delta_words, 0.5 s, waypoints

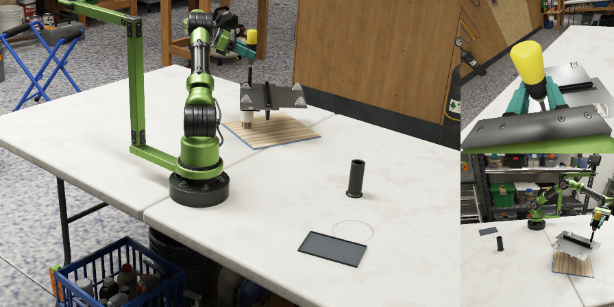R 89 604 2081, 92 40 0, 0 0 -100, 35. Camera 1618, 1 43 90, 100 -3 0

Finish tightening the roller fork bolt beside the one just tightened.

R down 7 tipaway 0 close 10
